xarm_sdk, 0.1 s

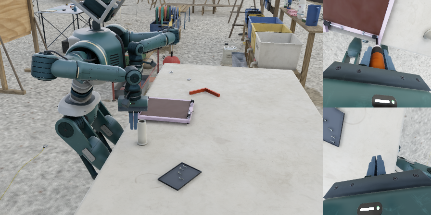R 301 -399 152, 0 0 -100, -99 -17 0, 3. L 225 -26 158, 0 0 -100, 3 -100 0, 30. Base. Camera 584 -1502 738, -14 90 -41, 99 16 1
right.set_servo_cartesian([300.5, -399.4, 151.9, -179.9, 0.1, -80.1])
right.set_gripper_position(26)
left.set_servo_cartesian([224.9, -26.3, 158.1, 180.0, 0.2, 1.7])
left.set_gripper_position(232)
base.move(0.0, 0.0, 0.0)

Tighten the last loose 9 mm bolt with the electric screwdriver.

right.set_servo_cartesian([300.3, -399.5, 152.2, -179.9, 0.1, -80.1])
right.set_gripper_position(48)
left.set_servo_cartesian([225.6, -25.7, 174.0, 179.9, 0.1, 2.1])
left.set_gripper_position(0)
base.move(0.0, -0.2, 0.0)
